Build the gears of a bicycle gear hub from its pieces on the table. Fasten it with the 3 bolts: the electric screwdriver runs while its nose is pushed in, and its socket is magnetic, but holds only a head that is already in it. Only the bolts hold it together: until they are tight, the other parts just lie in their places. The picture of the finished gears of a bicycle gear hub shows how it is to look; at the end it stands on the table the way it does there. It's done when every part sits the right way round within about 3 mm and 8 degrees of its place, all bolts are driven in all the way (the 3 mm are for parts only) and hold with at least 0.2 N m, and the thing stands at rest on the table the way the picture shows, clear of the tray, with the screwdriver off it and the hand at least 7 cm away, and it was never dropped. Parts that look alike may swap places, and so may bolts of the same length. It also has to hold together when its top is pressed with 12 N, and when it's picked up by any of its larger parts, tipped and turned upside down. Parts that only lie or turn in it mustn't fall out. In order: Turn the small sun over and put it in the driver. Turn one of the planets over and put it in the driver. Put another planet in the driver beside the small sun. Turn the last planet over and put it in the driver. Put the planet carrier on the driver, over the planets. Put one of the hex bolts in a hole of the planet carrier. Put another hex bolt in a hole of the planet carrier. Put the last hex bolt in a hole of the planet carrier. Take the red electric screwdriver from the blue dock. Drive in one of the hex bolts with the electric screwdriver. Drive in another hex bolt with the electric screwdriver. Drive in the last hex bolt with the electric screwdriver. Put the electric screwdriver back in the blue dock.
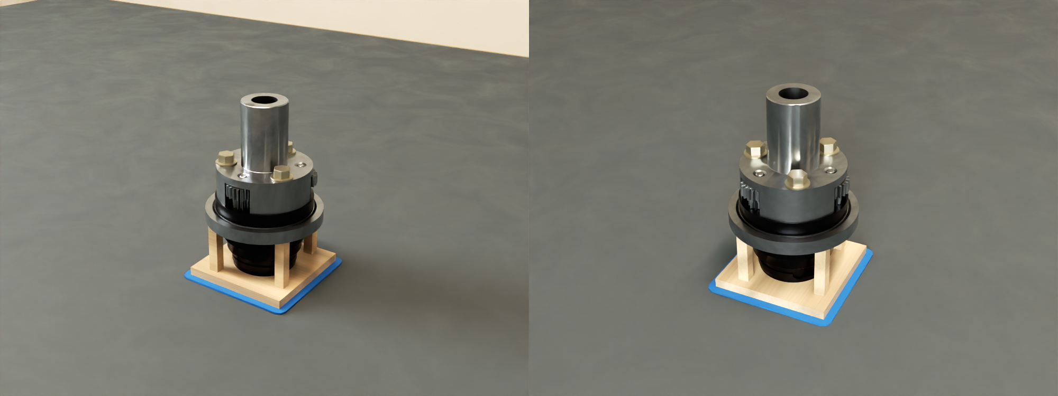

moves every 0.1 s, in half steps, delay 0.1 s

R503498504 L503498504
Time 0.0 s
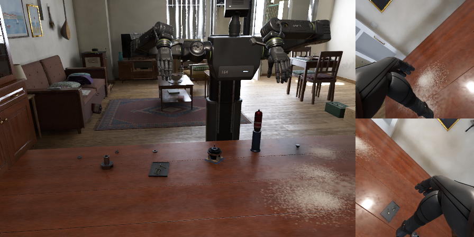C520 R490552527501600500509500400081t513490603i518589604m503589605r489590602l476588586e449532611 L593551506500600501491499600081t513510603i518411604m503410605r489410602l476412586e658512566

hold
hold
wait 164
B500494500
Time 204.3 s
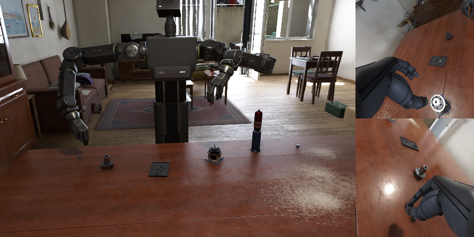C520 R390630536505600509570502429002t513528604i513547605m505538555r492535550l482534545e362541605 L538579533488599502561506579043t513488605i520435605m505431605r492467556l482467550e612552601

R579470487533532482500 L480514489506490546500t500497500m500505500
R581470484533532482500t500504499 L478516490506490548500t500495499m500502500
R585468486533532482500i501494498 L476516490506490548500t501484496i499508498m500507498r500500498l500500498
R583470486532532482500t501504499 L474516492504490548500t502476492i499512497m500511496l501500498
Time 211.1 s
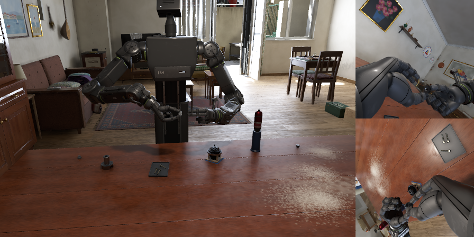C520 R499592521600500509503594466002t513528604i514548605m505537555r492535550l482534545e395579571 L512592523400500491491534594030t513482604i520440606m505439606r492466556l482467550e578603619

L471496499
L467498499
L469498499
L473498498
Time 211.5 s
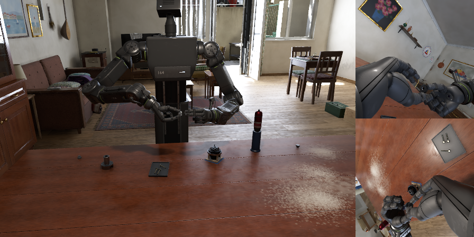C520 R499592521600500509503594466002t513528604i514548605m505537555r492535550l482534545e395579571 L508592523400500491491534594030t513482604i520440606m505439606r492466556l482467550e576603617

L480498499
L486498500
hold
hold
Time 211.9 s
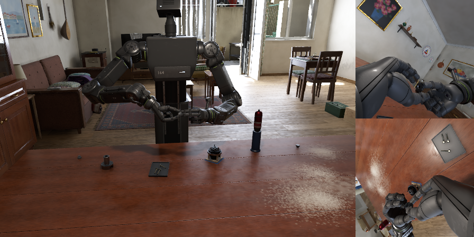C520 R499592521600500509503594466002t513528604i514548605m505537555r492535550l482534545e395579571 L505592522400500491491534594030t513482604i520440606m505439606r492466556l482467550e575604616

L498500502
hold
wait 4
Lt500496500i500505500m500504500
Lt500494500i500506500m500505500
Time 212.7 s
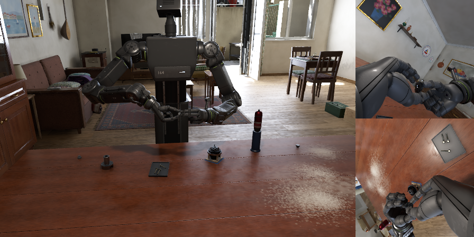C520 R499592521600500509503594466002t513528604i514548605m505537555r492535550l482534545e395579571 L504592522400500491491534594030t513482604i520440606m505439606r492466556l482467550e574604616

Li500506500m500506500
Lt500495500i500506500m500506500
Lt500496500i500506500m500506500
Lt500496500i500506500m500506500
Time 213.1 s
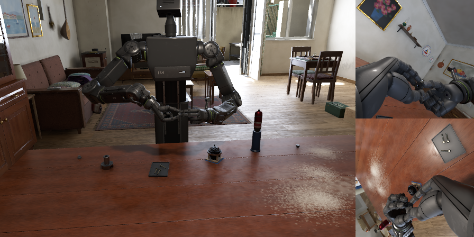C520 R499592521600500509503594466002t513528604i514548605m505537555r492535550l482534545e395579571 L504592522400500491491534594016t513475605i520447606m505447606r492466556l482467550e574604616

Lt500499499i500503499m500501499
Lt500494498i499504498m500502498r500500498l501500499
Rt501505499 Lt500493498l501500498
Lt501492498i499504499r500500497
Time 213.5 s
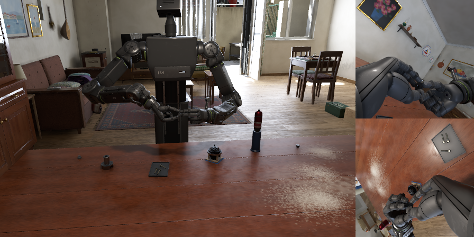C520 R499592521600500509503594466002t513528604i514548605m505537555r492535550l482534545e395579571 L504592522400500491491534594013t513475604i520449606m505449605r492466555l482467550e574604616

Ll500500498
Li499505499r500500498l500500498
Lm500503499r500500498l500500498
Lr500500498l500500498
Lr500500498l500499498
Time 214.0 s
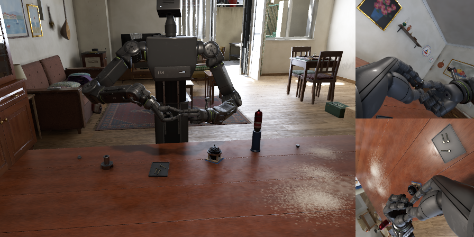C520 R499592521600500509503594466002t513528604i514548605m505537555r492535550l482534545e395579571 L504592522400500491491534594012t513474604i520449606m505449605r492466551l482467546e574604616

Lr500499498
Rt501505498
Rt500503499i500498499 Li499505498
Rt500500501i500499500 Lr500499499
Rt500499500i500501500
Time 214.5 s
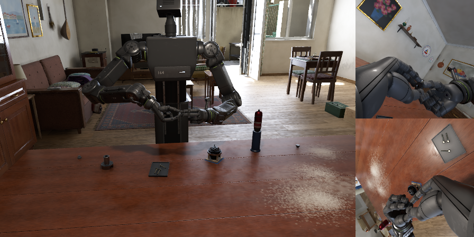C520 R499592521600500509503594466002t513528604i513549605m505538555r492535550l482534545e395579571 L504592522400500491491534594012t513474604i520449606m505449605r492465549l482466545e574604616

Rt500498500i500501500 Lm500502500
Rt500498500i500502500
Rt500497500i499503500
Rt500494500i499508500m500499502r500500502l500500501
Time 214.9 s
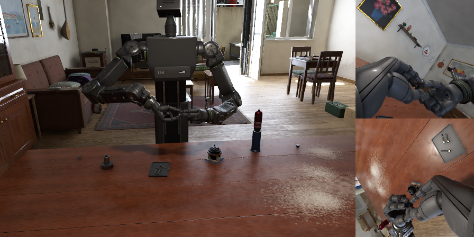C520 R499592521600500509503594466006t512526605i513551605m505537555r492535550l482534545e395579571 L504592522400500491491534594012t513474604i520449605m505449605r492465549l482466545e574604616

Rm500499504r500499503l500499503 Lm500503499
Ri500506500m500501503r500498503
Rm500501503r500499503l500500503
Rm500500502
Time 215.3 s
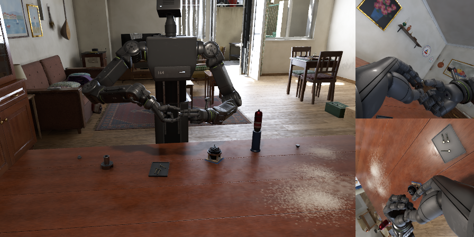C520 R499592521600500509503594466014t512521604i513558605m505537559r492533553l482533547e395579571 L504592522400500491491534594012t513474604i520449605m505449605r492465549l482466545e574604616

Rm500500502r500501502l500500502
hold
Rm500500502
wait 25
Lt502494499
hold
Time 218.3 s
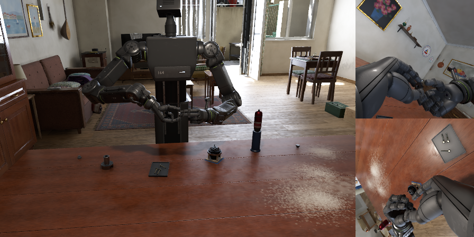C520 R499592521600500509503594466015t512520604i513559605m505537562r492534555l482533550e395579571 L504592522400500491491534594012t513474604i520449605m505449605r492465549l482466545e574604616

hold
Lt500493498
hold
hold
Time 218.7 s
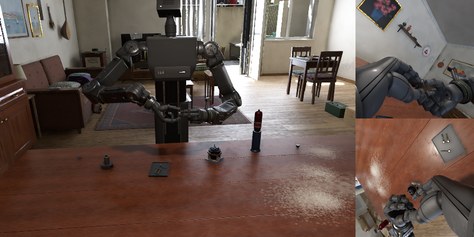C520 R499592521600500509503594466015t512520604i513559605m505537562r492534555l482533550e395579571 L504592522400500491491534594012t514474604i520449605m505449605r492465549l482466545e574604616

hold
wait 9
R498500502 L503498504i499504499
R490498502 L511496502
R482498501 L521496505
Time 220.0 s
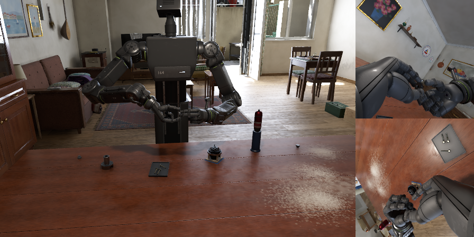C520 R499592521600500509503594466015t512520604i513559605m505537562r492534555l482533550e394579572 L504592522400500491491534594012t513474604i520449605m505449605r492465549l482466545e575604616

R470500501496496503500 L534498506499500496500
R460502501493492505500 L542500507498502490500
R455504499485486509500 L544504509497504482500
R455506499479480510500 L542506511495506472500
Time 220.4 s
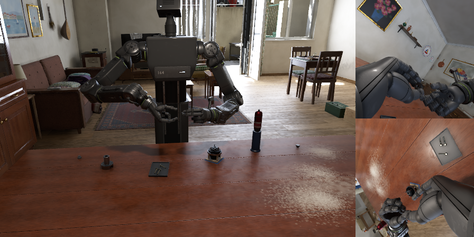C520 R494592521599502512502593464015t512520604i513559605m505537562r492534555l482533550e391577573 L509592523400503491493535594012t513474604i520449606m505449605r492465549l482466545e579602617

R462510500474474513500 L539508514496508464500e577446487
R470512501470470515500 L535510514495510458500
R474512502466470516500 L533510513494510454500
R476512504467468518500 L532510511494512454500
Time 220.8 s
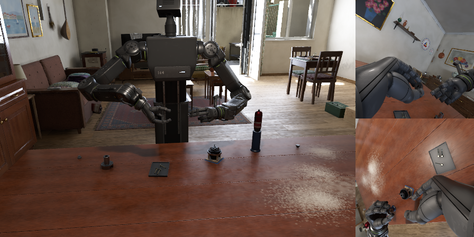C520 R488594521597510523502588453015t512520604i513559605m505537562r492534555l482533550e389575574 L515594525402519495502537593012t513474604i520449606m505449605r492465549l482466545e588596616

R476510504467468518500 L531510513494512452500
R476510504467468518500 L531508513494512452500
R476512502466468516500 L531508513494510452500
R476512504466468516500 L531508513494510452500
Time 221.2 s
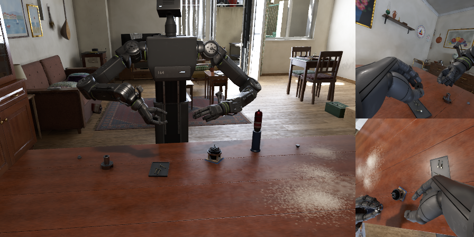C520 R484597522589527538504577436015t512520604i513559605m505537562r492534555l482533550e388573573 L520597527412547500520537591012t513474604i520449606m505449605r492465549l482466545e602581612

R478512504467468518500 L528510511494510454500
R479510506467468518500 L528508511494510454500t500494498e535430478
R478510504467468518500 L529508513496510454500
R479510506467468518500 L529508513496510452500
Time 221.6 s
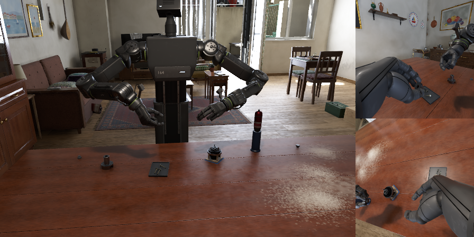C520 R480599523579541545509566425015t512520604i513559605m505537562r492534555l482533550e387572573 L525599528424565502532534588012t513474604i520449606m505449605r492465549l482466545e607573609

R477512506467468518500 L529508513494510452500
R477510506466468516500 L527510514494510452500
R476512504466468516500 L527512514494510452500
R476512504466468516500 L527512514494510452500
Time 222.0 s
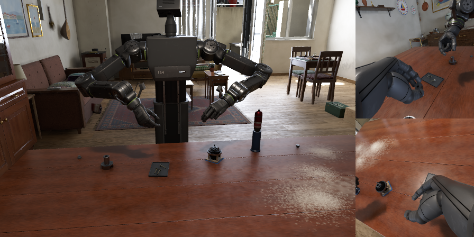C520 R476602524566557549518552416015t512520604i513559605m505537562r492534555l482533550e386570573 L530601530444583504545526585012t513474604i520450606m505449605r492465549l482466545e610564607

R477514506467468518500 L527512514494510452500
R477514506467468518500 L526512512494510452500
R477512508467468518500 L526514512494510452500
R475512508467468518500 L524512512494510454500
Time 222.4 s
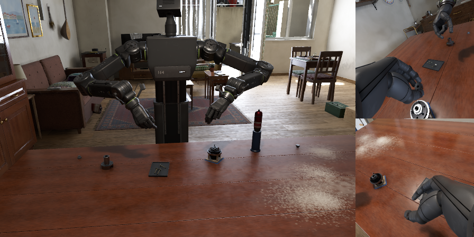C520 R472604524551571548529538412015t512520604i513559605m505537562r492534555l482533550e385568573 L535604532468595503555516582012t513474604i520450606m505449605r492465549l482466545e611561606

R477510508466468516500 L522510512495510458500m500503498
R477512508466468516500 L518508511496508464500t500494499
R477514508466468516500 L514506510497506472500
R477516510467468518500 L509504507499504482500
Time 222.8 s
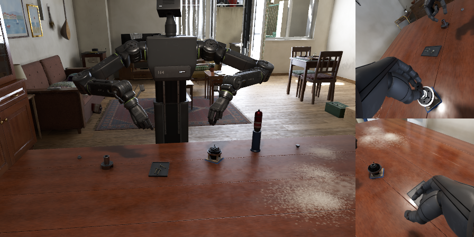C520 R468607525536584541542524413015t512520604i513559605m505537562r492534555l482533550e383567575 L540606534491600501562504578012t513474604i520450605m505449605r492465549l482466545e611561604

R477516508467470518500 Lt500493498i500503499m500502499
R479514508467468518500
R479514508466468516500 L501500504500500498500
R477514508467468518500 Lm500503499
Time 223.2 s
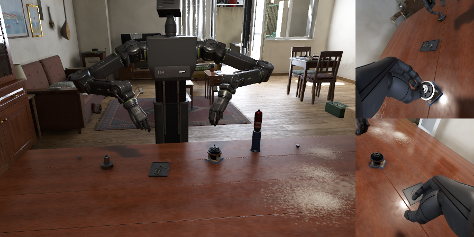C520 R464610525521593529555513418015t512520604i513559605m505537562r492534555l482533550e381566577 L541607534499600501564500577012t513474604i520450605m505449605r492465549l482466545e610560604

R475514508467468518500
R477512508466470516500
R479512510470472515500e484486513
R483510509474476513500
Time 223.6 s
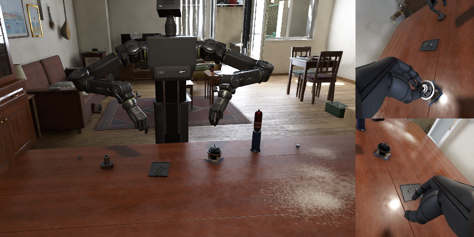C520 R459613526508599513568504427015t512520604i513559605m505537562r492534555l482533550e378564579 L541607535500600501564500577012t513473604i520450605m505449605r492465549l482466545e611560604

R487508508481482509500
R491504506487488506500 Lt501494499
Li499504499
R496500503
